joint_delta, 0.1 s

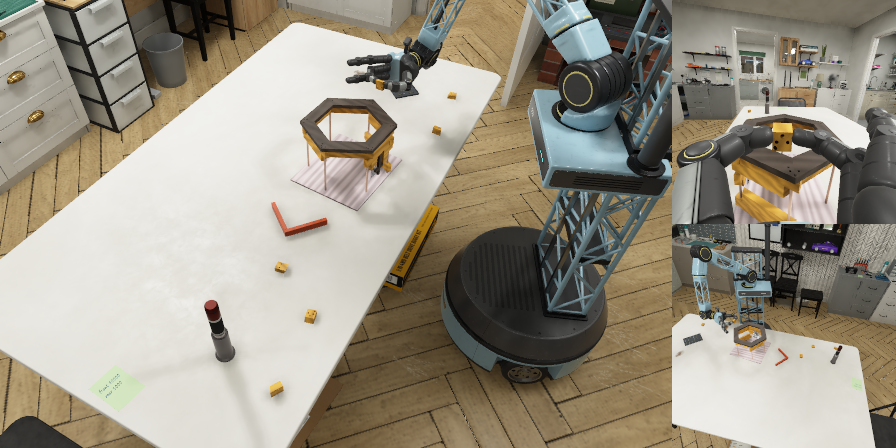R joints 51 51 15 115 76 87 -74, 632 -118 260, 48 87 9, 88 -48 0, 20, tips 0 -25 158, 30 110 168, 0 19 160, -30 110 167. Torso joints 505. Base. Camera 581 1306 1154, 9 -67 -73, -99 -13 0

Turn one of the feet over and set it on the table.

R504530534531607479429485t500502500i500500500m500498499r500500500
